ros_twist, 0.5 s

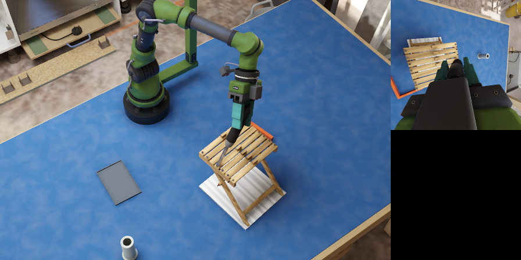R 449 62 353, 45 -40 -80, 14 -85 50, 34. Camera 1139 -574 1605, -48 33 -81, 57 82 0

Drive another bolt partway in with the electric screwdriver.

twist: {linear: {x: -0.012, y: -0.028, z: 0.042}, angular: {x: 0.20, y: 0.03, z: 0.00}}
gripper: {position: 0.000}
